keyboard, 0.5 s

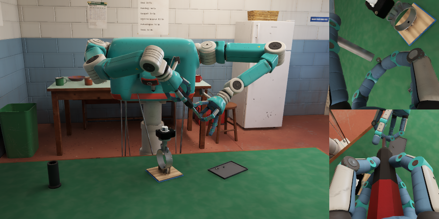R 71 247 1079, 52 69 50, 28 41 -87, 21, tips 0 -17 123, 18 0 122, 0 18 123, -16 0 123. L 156 367 1157, -68 57 -45, -45 16 88, 0, tips 0 5 110, 76 0 122, 0 -5 111, -75 0 122. Base. Camera 587, 0 27 96, 100 -1 0

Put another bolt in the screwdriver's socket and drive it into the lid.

R> x15 L> a3 r4 s2
